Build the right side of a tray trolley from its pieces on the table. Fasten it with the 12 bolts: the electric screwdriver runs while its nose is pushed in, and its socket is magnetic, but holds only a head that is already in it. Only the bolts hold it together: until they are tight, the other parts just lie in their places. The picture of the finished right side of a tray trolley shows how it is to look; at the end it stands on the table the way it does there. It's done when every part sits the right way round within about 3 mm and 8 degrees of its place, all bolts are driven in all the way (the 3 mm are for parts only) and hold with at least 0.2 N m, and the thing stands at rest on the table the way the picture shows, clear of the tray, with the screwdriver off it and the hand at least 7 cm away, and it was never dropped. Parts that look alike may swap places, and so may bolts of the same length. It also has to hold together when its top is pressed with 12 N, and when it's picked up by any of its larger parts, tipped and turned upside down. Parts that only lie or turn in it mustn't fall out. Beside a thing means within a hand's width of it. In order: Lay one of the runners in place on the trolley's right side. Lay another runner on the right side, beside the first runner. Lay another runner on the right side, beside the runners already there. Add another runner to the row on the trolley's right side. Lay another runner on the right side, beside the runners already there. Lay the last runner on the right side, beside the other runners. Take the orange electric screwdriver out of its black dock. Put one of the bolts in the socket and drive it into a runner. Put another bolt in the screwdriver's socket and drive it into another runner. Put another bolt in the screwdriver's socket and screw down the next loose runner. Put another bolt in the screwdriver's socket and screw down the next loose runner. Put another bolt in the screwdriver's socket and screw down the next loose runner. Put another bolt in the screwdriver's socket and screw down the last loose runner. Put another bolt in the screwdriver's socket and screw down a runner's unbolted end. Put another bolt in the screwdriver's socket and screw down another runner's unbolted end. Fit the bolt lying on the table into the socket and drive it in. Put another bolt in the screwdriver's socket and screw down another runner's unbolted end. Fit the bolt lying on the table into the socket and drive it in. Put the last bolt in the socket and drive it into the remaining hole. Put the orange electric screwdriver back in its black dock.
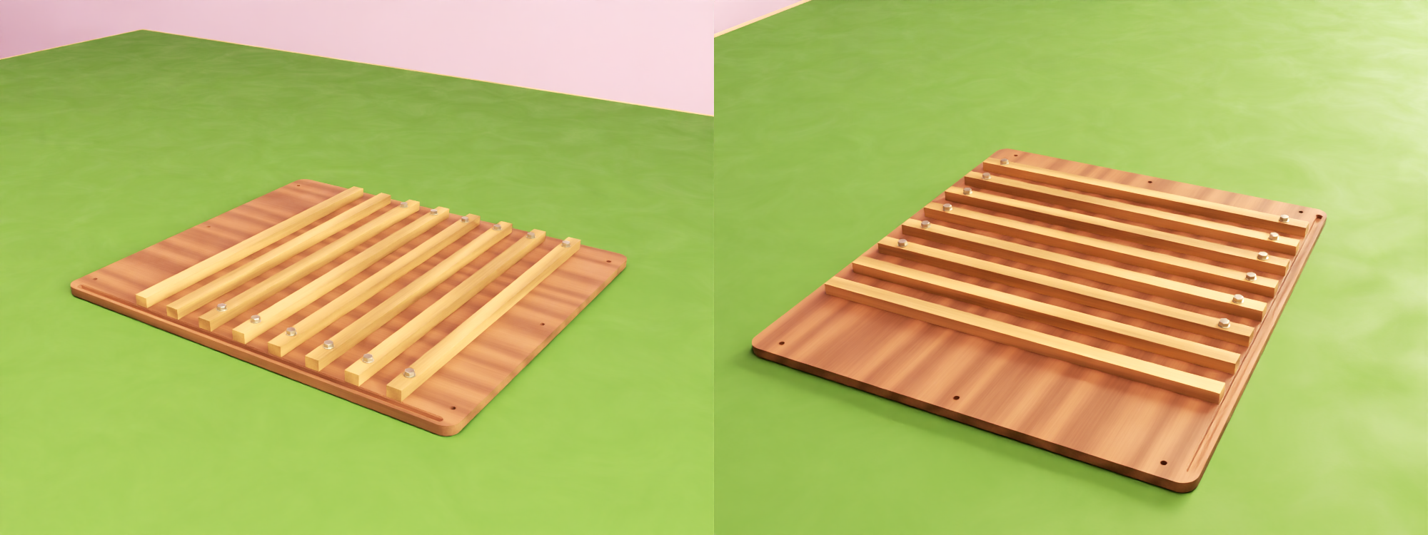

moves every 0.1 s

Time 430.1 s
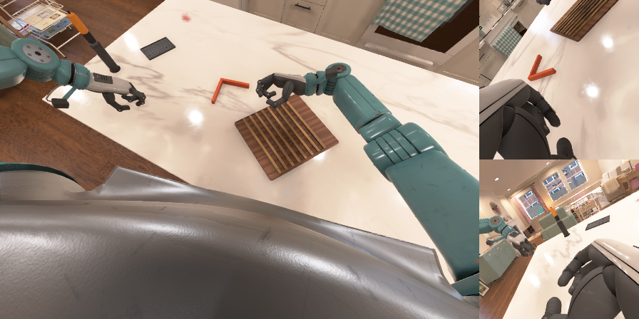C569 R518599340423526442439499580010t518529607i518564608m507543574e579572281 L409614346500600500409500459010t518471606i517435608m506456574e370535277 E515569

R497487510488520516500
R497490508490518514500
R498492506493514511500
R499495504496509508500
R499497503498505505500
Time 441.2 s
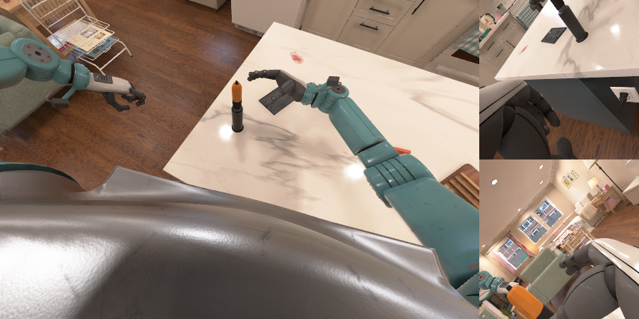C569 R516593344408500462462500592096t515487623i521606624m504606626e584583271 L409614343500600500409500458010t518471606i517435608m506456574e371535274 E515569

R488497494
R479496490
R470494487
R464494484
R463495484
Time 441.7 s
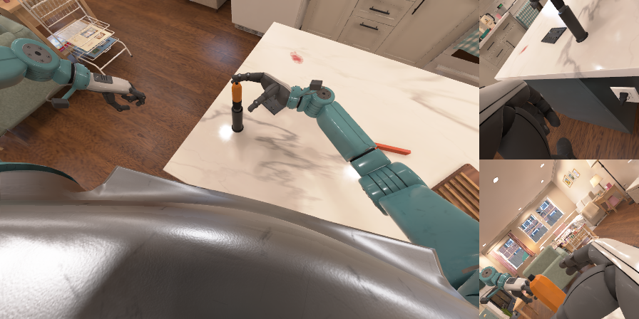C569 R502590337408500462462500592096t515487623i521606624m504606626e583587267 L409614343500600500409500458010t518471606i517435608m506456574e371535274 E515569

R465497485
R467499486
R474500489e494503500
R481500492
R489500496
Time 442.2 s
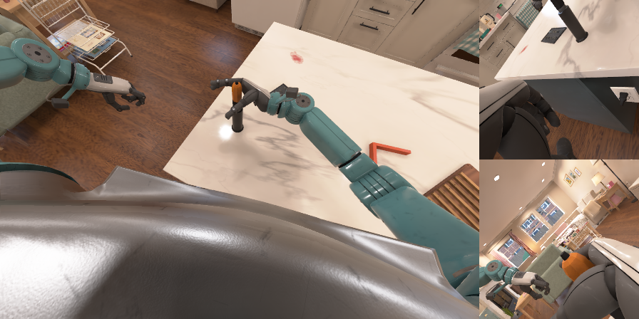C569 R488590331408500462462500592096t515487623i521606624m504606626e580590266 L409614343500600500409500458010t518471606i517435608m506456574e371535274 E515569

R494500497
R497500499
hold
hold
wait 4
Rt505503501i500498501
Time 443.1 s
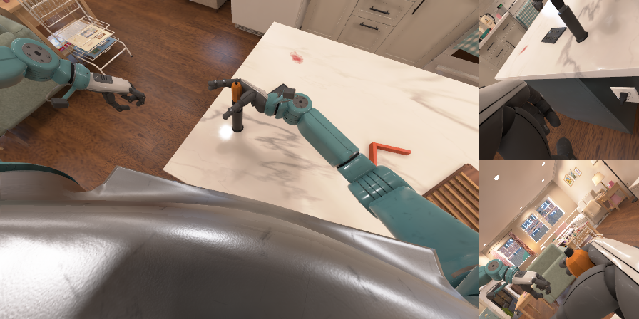C569 R486590331408500462462500592096t515488623i521606624m504606626e579590266 L409614343500600500409500458010t518471606i517435608m506456574e370535274 E515569

Rt531522502i500491500m500496498
Rt555553491i501481494m500488495
Rt554581470i502480485m501483490
Rt523587456i502485483m501485490
Ri501495488
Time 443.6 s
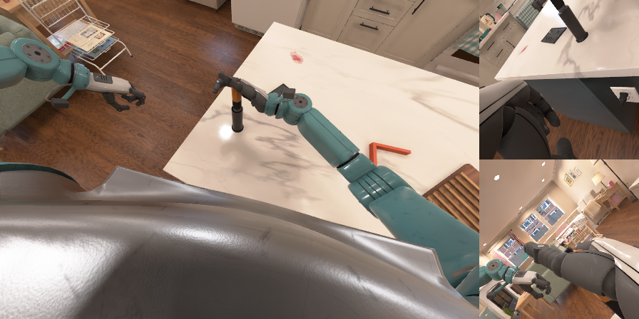C569 R486590331408500462462500592009t578562600i523582612m505589617e579590266 L409614343500600500409500458010t518471606i517435608m506456574e370535274 E515569

Rt489532479i500501495m500496495
R500501500t492513491i500500496m500497497
Rt490511494
Rt490507498m500499499
Rt492505500i500488493m500487493
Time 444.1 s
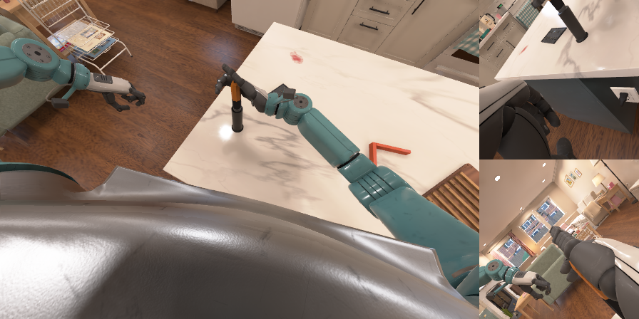C569 R486589331407500462462499593000t568594579i523580604m505584611e579590266 L409614343500600500409500458010t518471606i517435608m506456574e370535274 E515569

Rt495502500i500487493m500486492
Rt497501500i499487493m500486492
Ri500504503m500488490
Rm500489490
Rm500491489
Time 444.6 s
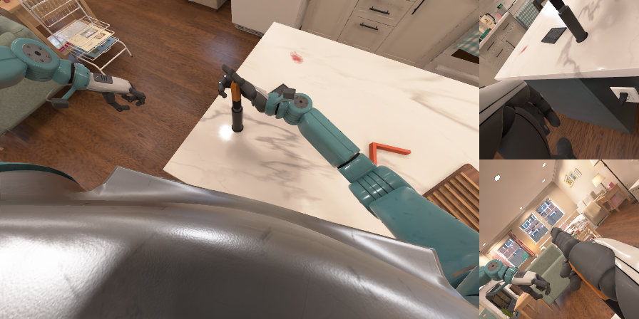C569 R487590331407501462462499593000t567594579i523574602m505562596e579590266 L409614343500600500409500458010t518471606i517435608m506456574e370535274 E515569

Rm500493489
Rm500494489
Rm500493488
Rm500493488
Rm500494488
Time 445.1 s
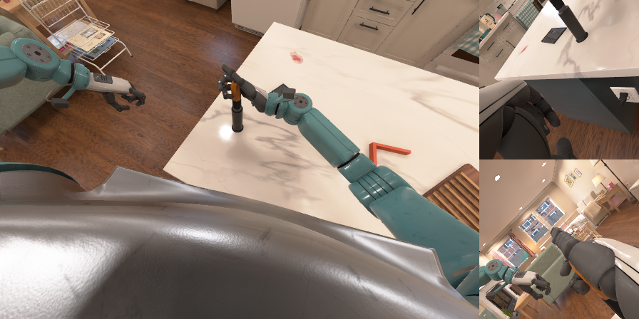C569 R486590331407501462462499593000t567594579i523575603m505553580e579590266 L409614343500600500409500458010t518471606i517435608m506456574e370535274 E515569

Ri500496497m500500499
R500501500i500495497m500500499
Ri500494497m500500498
Ri500493496m500499497
Ri499493495m500499496
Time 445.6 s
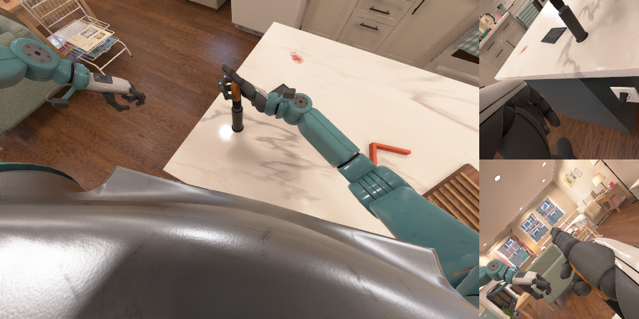C569 R486589331408500462462499592000t567594579i523569599m505550577e579590266 L409614343500600500409500458010t518471606i517435608m506456574e371535274 E515569

Ri499493495
Rm500499495
Ri500496496
Ri500496496
R501501500i500496496m500499495
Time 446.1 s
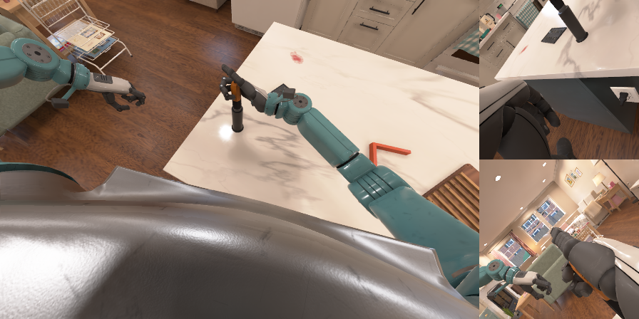C569 R486589331408500462462499592000t567594579i522561592m505549575e579590266 L409614343500600500409500458010t518471606i517435608m506456574e371535274 E515569

R501499500i500496496
R501493500i500497496
R501484500i500497496m500499495
R501474500i500497496
R501466500i500497496
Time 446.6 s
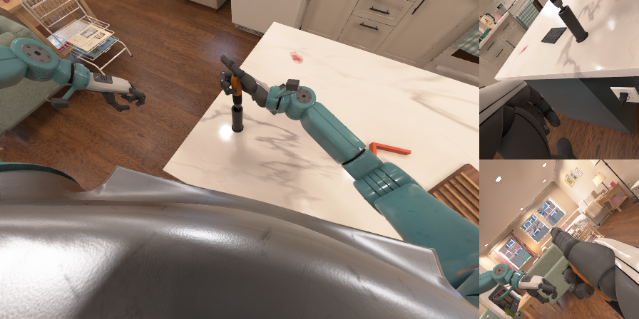C569 R486581330408499462462500592000t567594579i522556585m505546573e581588267 L409614343500600500409500458010t518471606i517435608m506456574e370535274 E515569

R501459500i500497496m500500495
R500456500i500498496e518475516
R501456500i500498496m500500495
R501457500i500498496m500500495
R501462500i500498496
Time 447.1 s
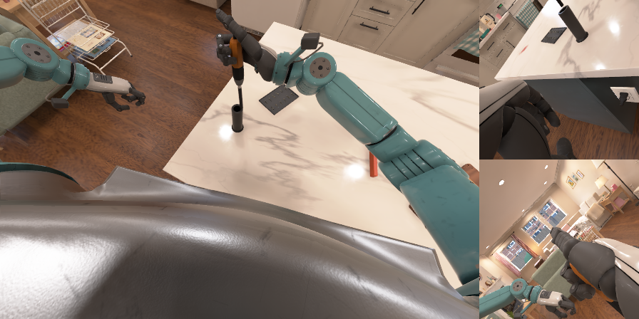C569 R487558330408499462462500592000t567594580i522553580m505545571e589576275 L409614343500600500409500458010t518471606i517435608m506456574e370535274 E515569

R500472500i500498496m500500495
R500483500i500498496
R500493500i500499496m500500495
Ri500499496
Ri500499496
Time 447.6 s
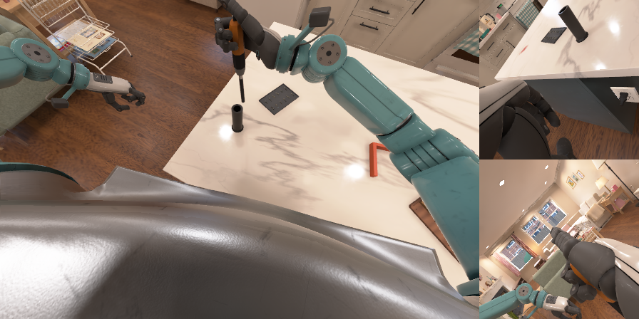C569 R487552330408500462462500592000t567594579i522552577m505543569e591571277 L409614343500600500409500458010t518471606i517435608m506456574e370535274 E515569

R500499500m500500495
Ri500499496
hold
Ri500499496m500501495
hold
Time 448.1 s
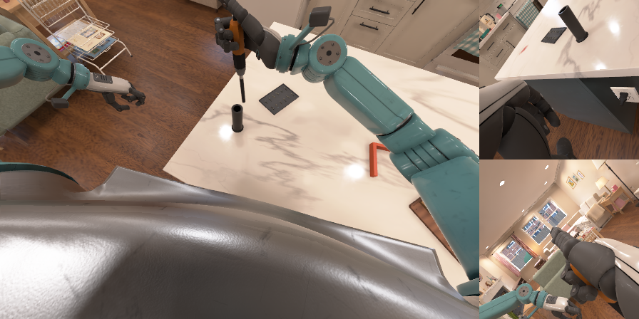C569 R487552330408500462462500592000t567594579i522550576m505542568e591571277 L409614343500600500409500458010t518471606i517435608m506456574e370535274 E515569

hold
Ri500499496m501501495
hold
hold
Ri500499496m500501495
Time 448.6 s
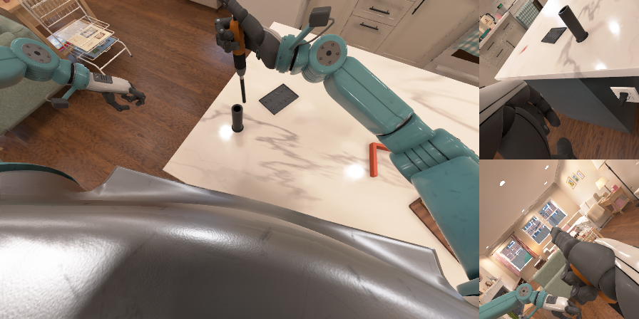C569 R487552330408500462462500592000t567594579i522549575m505541567e591571277 L409614343500600500409500458010t518471606i517435608m506456574e370535274 E515569

hold
Rm500501495
Ri500499496m500501495
hold
Ri500499495m500501495
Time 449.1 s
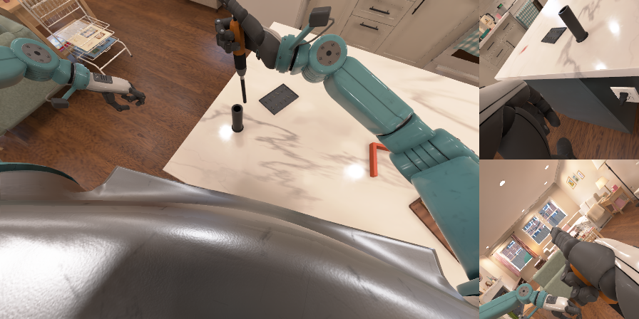C569 R487552330408500462462500592000t567594579i522548574m505540566e591571277 L409614343500600500409500458010t518471606i517435608m506456574e370535274 E515569

Rm500502494
hold
Rm500502494
hold
hold
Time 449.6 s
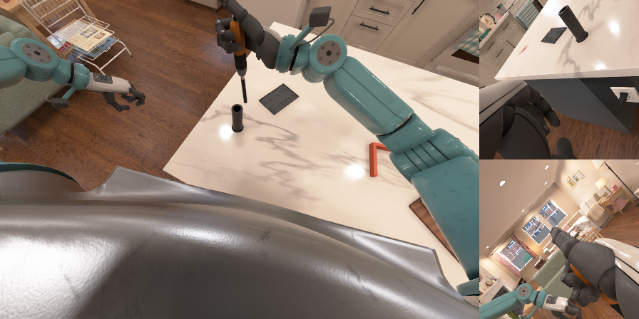C569 R487552330408500462462500592000t567594579i522547574m505539565e591571277 L409614343500600500409500458010t518471606i517435608m506456574e370535274 E515569

Ri500500495
Rm500502494
hold
hold
Ri501500495
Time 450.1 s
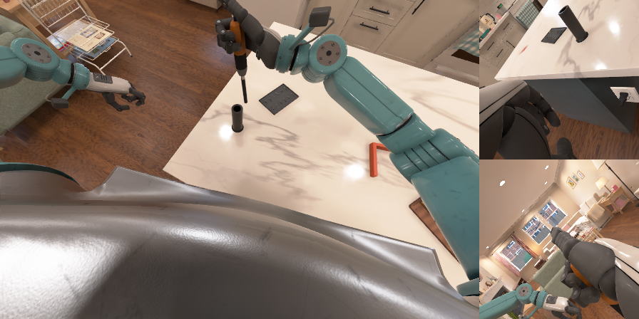C569 R487552330408500462462500592000t567594579i522547573m505538564e591571277 L409614343500600500409500458010t518471606i517435608m506456574e370535274 E515569

hold
hold
Ri500500495
hold
hold
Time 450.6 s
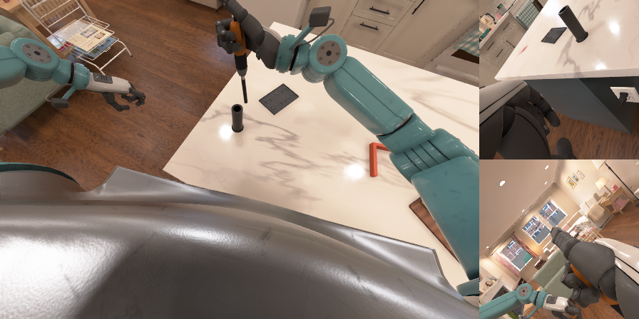C569 R487552330408500462462500592000t567594579i522546573m505538564e591571277 L409614343500600500409500458010t518471606i517435608m506456574e370535274 E515569

hold
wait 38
E493500
E473499
E447498
E431497
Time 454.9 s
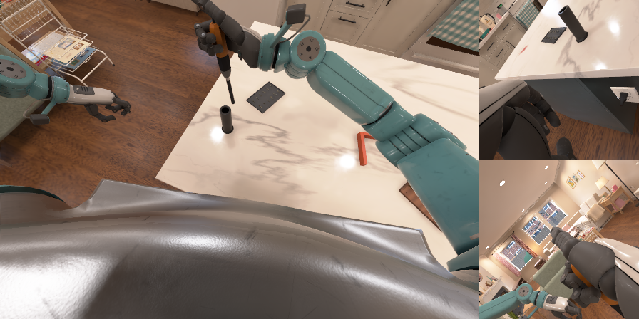C569 R478552328412500453453500588000t567594579i522546573m505538564e587571286 L399614334500600500414500449010t518471606i517435608m506456574e367535261 E507568

E436497
R500500500501500499500
hold
hold
hold
hold
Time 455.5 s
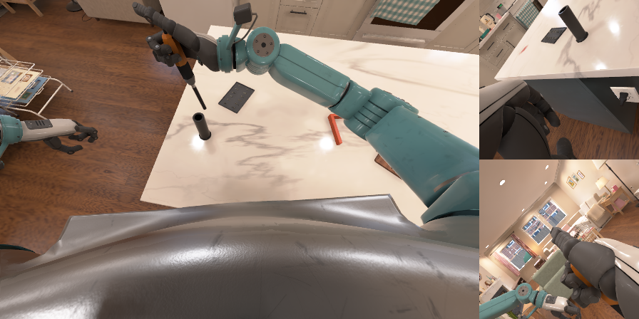C568 R457551319424500435435500576000t567594579i522546573m505538564e573569302 L379613308500600500427500431010t518471606i517435608m506456574e364534229 E496568

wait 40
L500501503500499500500t500499500
L500502508500498500500t500500501i500501500
L499504518500497500500t500499500i500502499
L499507528500495500500t500498499i500503499m500500498
L498510537500493500500m500500497
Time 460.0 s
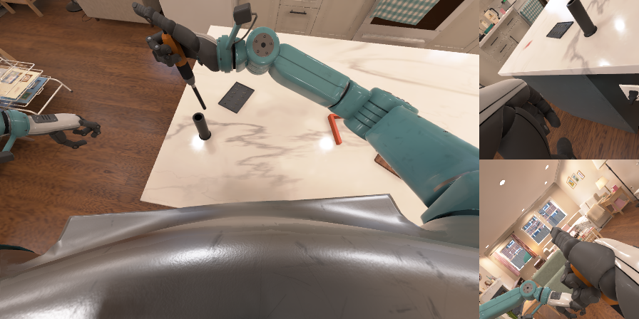C568 R457551319424500435435500576000t567594579i522546573m505538564e573569302 L379615315500600499431500428009t518470606i518437607m506456573e364537235 E496568

L498512544500491500500m500500497
L498513548500490501500t500498500i500501500m500500497
Rm500502494 L498513549501490501500m500500497
L498512550501490501500i500501500
Ri500500495 L498511550501490501500t500499500i500501500e522514545
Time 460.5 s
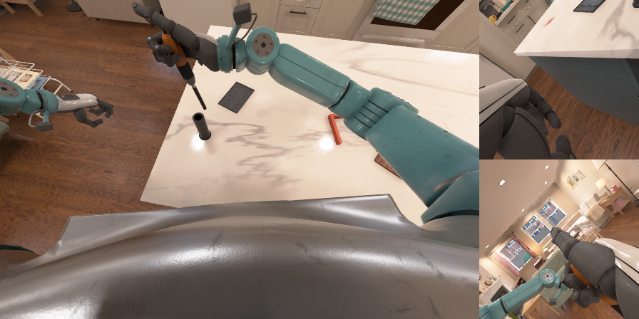C568 R457551319424500435435500576000t567594579i522546573m505538563e573569302 L378621340500600499444499417005t518468606i518439607m506456569e371549256 E496568

L498510546500491501500t500499500i500501500
L498509540501492501500t500499500i500501500
Ri500500495 L498508530501493501500t500499500i500501500
L498505520t500499500i500501500
L499502511500498501500t500499500i500501500
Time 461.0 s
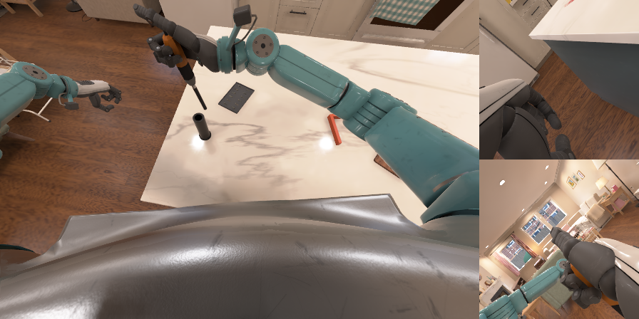C568 R457552319424500435435500576000t567594579i522545572m505537563e572570302 L377626359500600499455499411003t518466606i518440607m506456568e384555275 E496568

Ri500501494m501503494 Lt500499500i500501500
Lt500499500i500501500
Lt500500501i500499501m500500506
Ri501501494m500503494 Li500499501
hold
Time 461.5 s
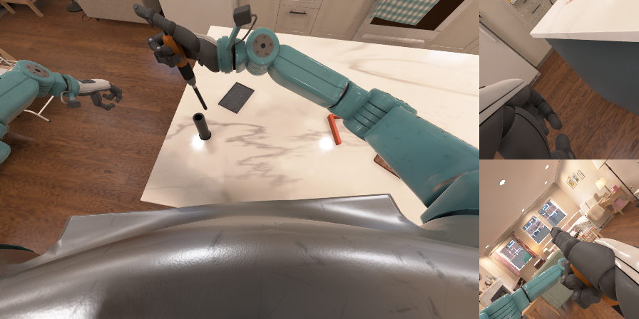C568 R457552320424500435435500576000t567594579i522544572m505537562e572570302 L377626360499600499456499410002t518466606i518440608m506457573e385555276 E496568

B500497495
Ri500501494m500503494 B498490482
B496482464
B494474450
B494470443
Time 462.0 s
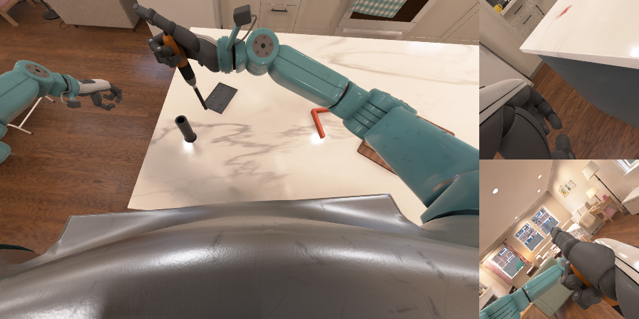C568 R462555321423500436436500577000t567594579i522544571m505536561e577573301 L382630362500600499455499411003t518466607i518440608m506456574e389559278 E496568

Ri500501494 B494471445
B495476454
B497484469
Rm500503494 B499493486
B500494488
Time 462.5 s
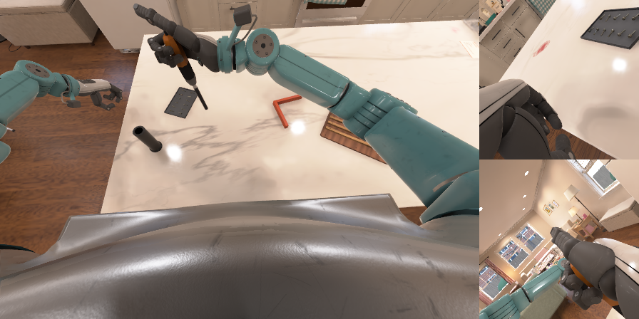C569 R459553321423500436436500577000t567594579i522543571m505536561e574571302 L379627362499600499455499411003t518466607i518440608m506456574e386556278 E496568

B501487474
B501477456
B501470445
B501469442
B501472448
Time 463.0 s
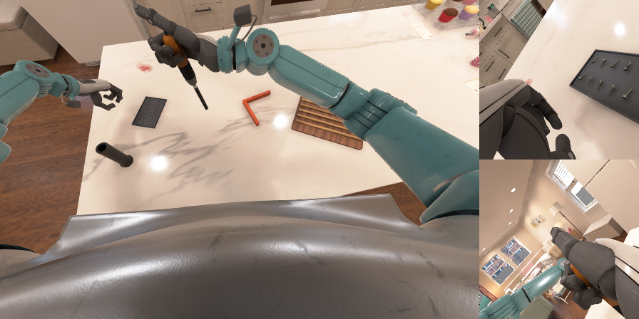C568 R463553325423500436436500577000t567594579i522543571m505536561e578570304 L384627367499600499454499411003t518466607i518440608m506456574e390556283 E496568

B500479461
B500489479
Ri501501494
hold
hold
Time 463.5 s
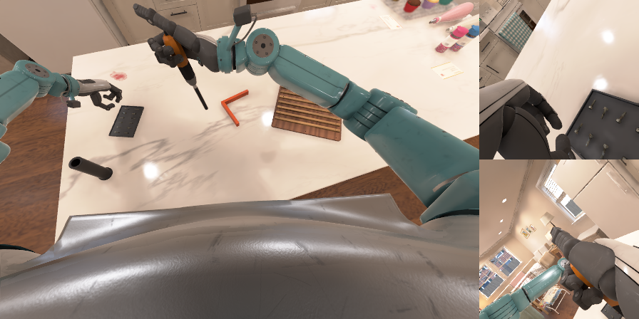C568 R456551318424500435435500576000t567594579i522543571m505536561e572569300 L376626359499600499456499410003t518466607i518440608m506456574e384554275 E496568

hold
Rm500503494
hold
hold
Ri500501494
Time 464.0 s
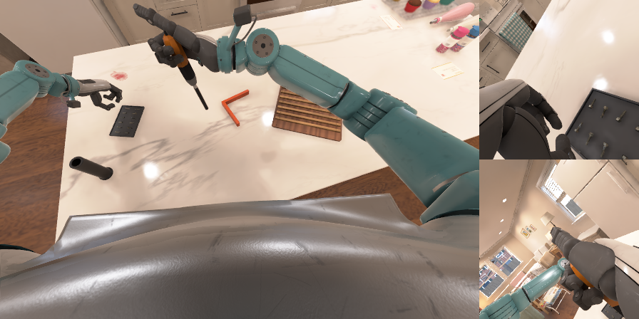C568 R456551318424500435435500576000t567594579i522543571m505535560e572569299 L377626359499600499456499410003t518466607i518440608m506456574e384554275 E496568

hold
hold
hold
hold
hold
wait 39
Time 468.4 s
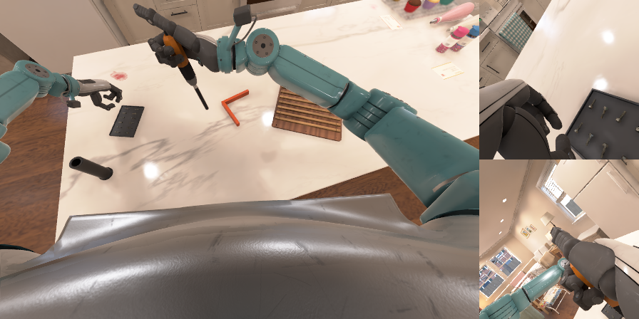C568 R456551318424500435435500576000t567594579i522542570m505535560e572569299 L377626359499600499456499410003t518466607i518440608m506456574e384554275 E496568

L501504498501500499500
L503508496502500499500
L505513493503499498500
L506516492504499498500
L505516494504499499500
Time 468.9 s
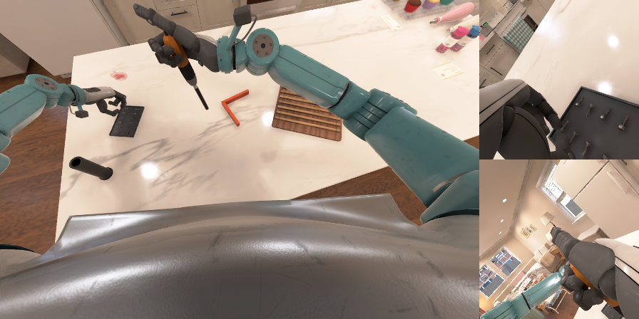C568 R456551318424500435435500576000t567594579i522542570m505535560e572569299 L379632356502600504456504410003t518466607i518440608m506456574e382558271 E496568

L503514497
L501510499501500499500
L501508500
L500506500
L500504500
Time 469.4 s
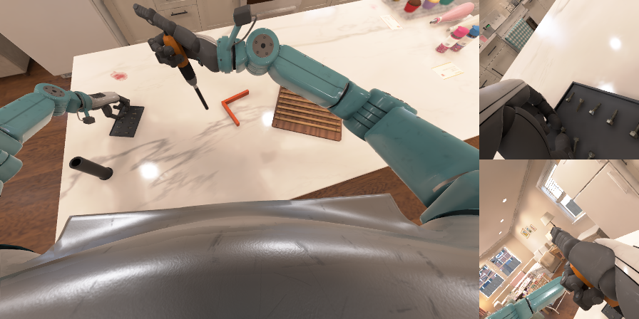C568 R456551318424500435435500576000t567594579i522542570m505535560e572569300 L380636356503600506457506410002t518465606i518440608m506456574e384561271 E496568

hold
L500503500
hold
hold
Lt500501501
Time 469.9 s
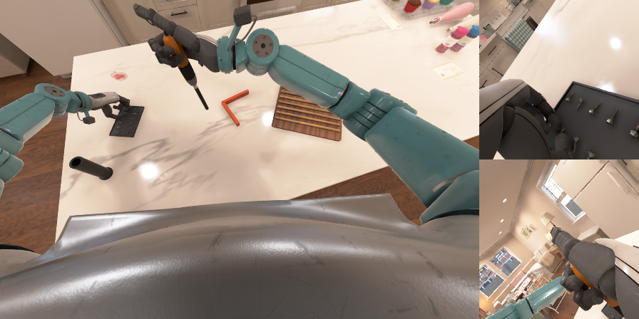C568 R456551318424500435435500576000t567594579i522542570m505535560e572569300 L379636356503600506457506410002t518465606i518440608m506456574e384561271 E496568

hold
hold
Lt499502501
Li499500500
hold
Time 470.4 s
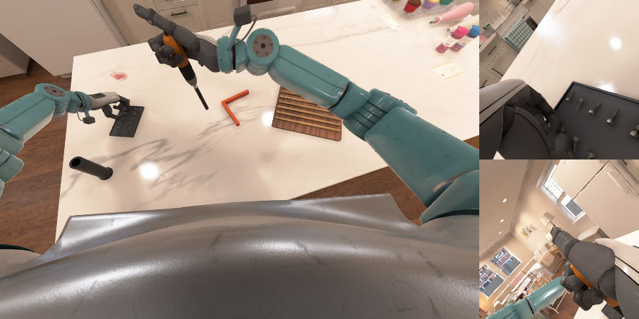C568 R456551318424500435435500576000t567594579i522542570m505535560e572569300 L380636356503600506457506410002t518466606i518440608m506456574e384561271 E496568

hold
hold
Lt499501502
hold
hold
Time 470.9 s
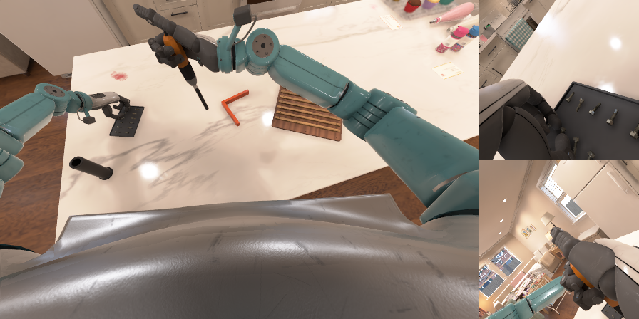C568 R456551318424500435435500576000t567594579i522542570m505535560e572569300 L380636356503600506457506410002t518466606i518440608m506456574e384561271 E496568

hold
Lt499502502
hold
hold
hold
hold
hold
Lt499502502
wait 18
Li500501500
Lt500496501i501505500
Lt500496500
Li501505500
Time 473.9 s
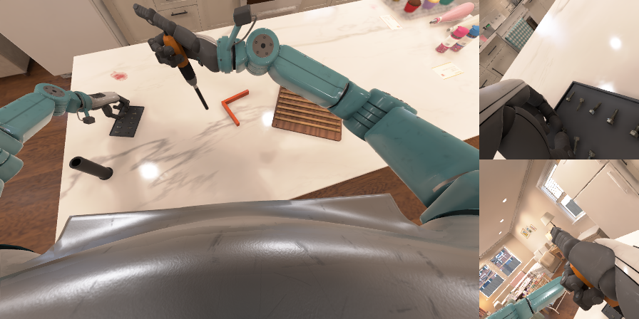C568 R456551318424500435435500576000t567594579i522542570m505535560e572569300 L379636356503600506457506410000t518463606i519444608m506456574e384561271 E496568

Lt500498500i500505500
Li500504500
Lt500499500i500503500
Lt500502500i500501500
Lt500499499i500502499m500500499
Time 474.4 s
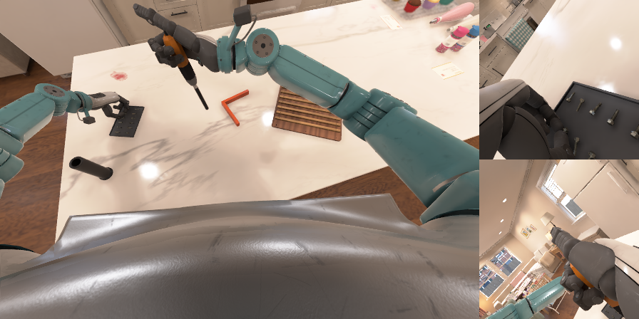C568 R456551318424500435435500576000t567594579i522542570m505535560e572569300 L380636356503600506457506410000t518462606i519448608m506456574e384561271 E496568

Lt501497498i501504498m500500497
Lt500497499i500503499
L500502499t501496499i501504499m500500497
L500500499i501504498m500500497
L500497499t501495498i501505497m500500497
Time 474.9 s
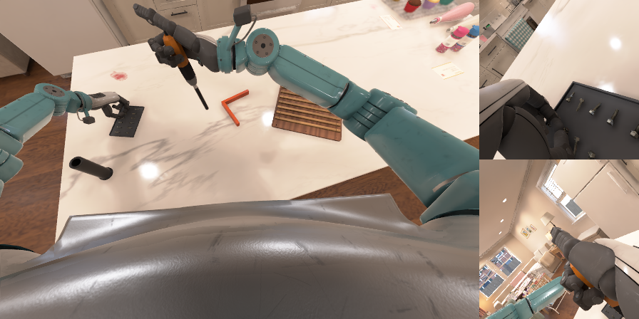C568 R456551318424500435435500576000t567594579i522542570m505535560e572569299 L380636356503600505457506410000t518461606i520448608m506456570e384561271 E496568

L500492500m500500497
L499487500t500495498m500500497
L500483500i501505497m500500497
L500484500m500500497
L500487500m500500497
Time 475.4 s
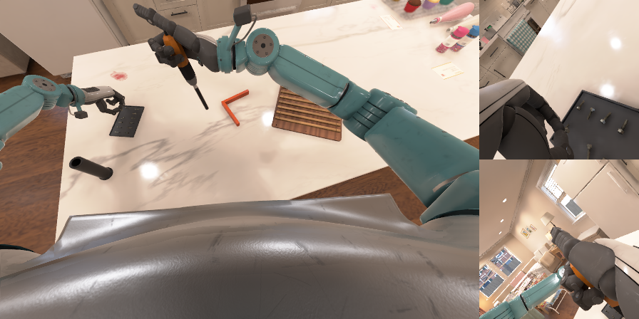C568 R456551318424500435435500576000t567594579i522542570m505535560e572569299 L379630356502600506457506410000t518461606i519449608m506456566e380557269 E496568

L500492500
L500496500m500499498
hold
hold
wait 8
R501500497502499500500 L501500499
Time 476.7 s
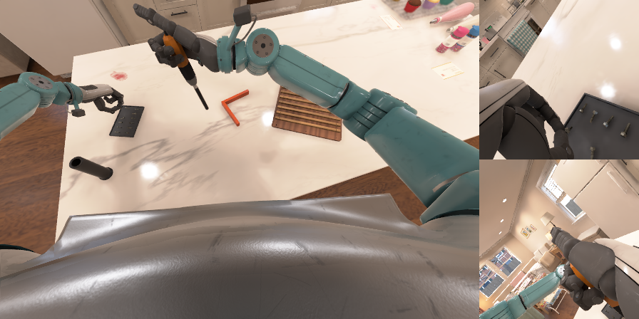C568 R456551318424500435435499576000t567594579i522542570m505535560e572569299 L380628356503600505457506410000t518461606i519449608m506455563e379556268 E496568

R502501493504498501500 L504500498500501500500
R504504485507496502500 L508499497499502499500
R507507477511493503500 L514499496499503498500
R511511469515490504500 L519498494498503498500
R514515463519487506500 L523498492498504497500e496494497
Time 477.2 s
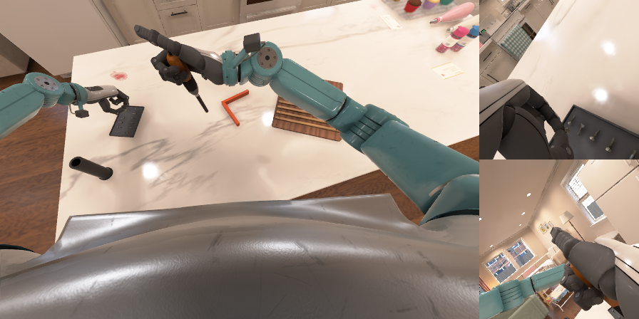C568 R460555308430508429428485568000t567594579i522542570m505535559e573576295 L386627354505600503453505412000t518461606i519449608m506455563e378555266 E496568

R516520460521485507500 L526497493498505497500
R518524459522485507500 L527498493498505497500
R520529462522485507500 L527499492497505497500
R522531465522485507500e507514485 L527499491497505497500
R522534469521485507500 L526498492497505497500
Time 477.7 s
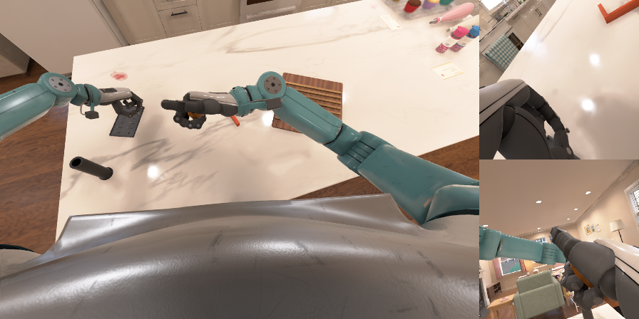C568 R471572285450533420419451531000t567594579i522542570m505535559e575586285 L401626349510599498445504417000t518461606i519449608m506455563e377554265 E496568

R521537473521485506500m500504495 L526498493498505497500
R520540477521486506500 L527498493498506497500
R521542480521486506500 L527498492497506497500
R521544484521486506500e504503494 L527498493497505497500
R520545488520486506500 L526498493497505497500
